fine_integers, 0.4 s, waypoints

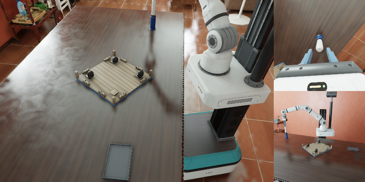R 233 -656 238, 1 0 -100, -96 -27 -1, 50. Base. Camera 612 829 776, -13 -72 -68, -99 17 0
23318,-65575,23829,-25003,18972,-138,4968,0,0,0

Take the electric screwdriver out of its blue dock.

23235,-65684,18554,-25004,18966,-121,4968,83,1,-8
